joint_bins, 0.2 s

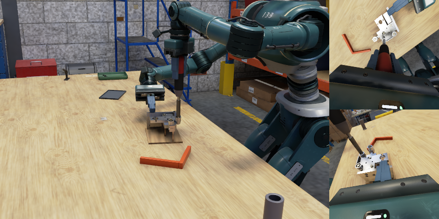R joints 50 15 -57 62 113 -58 101, 527 70 844, -6 93 -37, 100 6 0, 0. L joints 91 40 -79 105 -86 100 23, 441 151 990, 0 -1 -100, -68 -74 1, 31. Torso joints 359. Base. Camera 585 1378 1267, -7 -95 -31, -100 7 1

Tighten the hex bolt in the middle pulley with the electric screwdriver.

128 128 128 128 128 128 128 0 128 128 128 128 128 128 128 0 128 128 128 128
